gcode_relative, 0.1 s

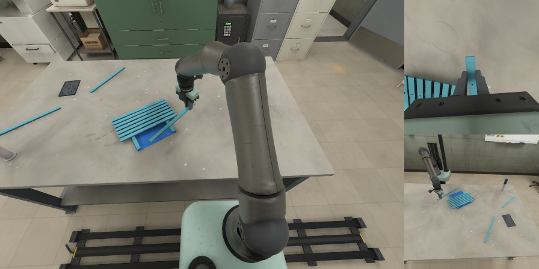R 606 208 74, 2 -1 -100, -64 -77 -1, 16. Base. Camera 5 149 670, 57 -1 -82, -2 -100 0

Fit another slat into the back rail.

G91 G1 X-10.8 Y16.5 Z0.0 A0.0 B-0.1 C-3.8 S0.4
